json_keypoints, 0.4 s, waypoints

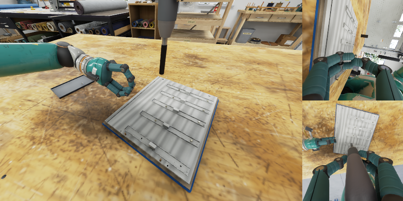R 397 55 291, -1 -5 -100, -9 -99 5, 21, tips 0 -18 143, 12 21 145, -12 18 146. L 420 140 81, -4 -95 -31, 2 -31 95, 0, tips 0 6 128, 12 -4 130, -12 -5 130. Base. Head 15 45. Camera 187 21 277, 68 18 -71, 26 -97 0
{"right": {"points": [399.1, 60.6, 410.8, 399.4, 74.8, 289.9, 395.6, 34.3, 292.0], "thumb": [0.0, -18.2, 143.2], "index": [11.5, 21.2, 145.5], "middle": [-11.5, 18.0, 145.6]}, "left": {"points": [425.6, 253.9, 118.5, 420.6, 136.9, 90.4, 420.1, 143.2, 71.4], "thumb": [0.0, 5.6, 128.1], "index": [11.5, -4.3, 129.5], "middle": [-11.5, -4.6, 129.5]}, "base": [0.0, 0.0, 0.000], "head": [0.263, 0.786]}

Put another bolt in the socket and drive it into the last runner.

{"right": {"points": [399.0, 60.3, 411.6, 398.6, 67.0, 291.1, 396.3, 41.6, 292.4], "thumb": [0.0, 4.6, 131.4], "index": [11.5, -2.8, 135.4], "middle": [-11.5, 3.8, 140.6]}, "left": {"points": [416.6, 218.0, 106.2, 408.3, 98.3, 96.5, 414.8, 101.0, 77.8], "thumb": [0.0, 4.4, 126.8], "index": [11.5, -4.0, 129.0], "middle": [-11.5, -3.3, 128.5]}, "base": [0.0, 0.1, 0.000], "head": [0.261, 0.785]}
